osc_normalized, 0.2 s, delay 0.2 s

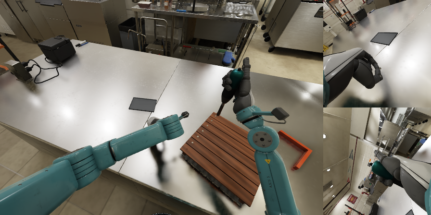R 513 -177 351, 46 80 39, 87 -50 1, 0, tips 66 96 78, 20 29 79, 5 25 65. L 506 10 32, 17 -17 -97, -60 -80 4, 0, tips 18 -41 106, 20 -53 107, 6 -44 66. Base. Head 0 48. Camera 151 0 591, 67 0 -74, 0 -100 0

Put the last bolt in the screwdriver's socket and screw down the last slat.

[-0.028, 0.210, 0.055, -0.003, -0.006, 0.147, 1.00, 0.000, 0.000, 0.000, 0.000, 0.000, 0.000, 0.000, 0.000, 0.000, -0.013, -0.003, 0.042, -0.173, -0.096, -0.097, 1.00, 0.000, -0.007, -0.006, 0.001, 0.006, -0.006, 0.000, -0.006, -0.004, 0.000, 0.000, 0.000, 0.000, 0.000]
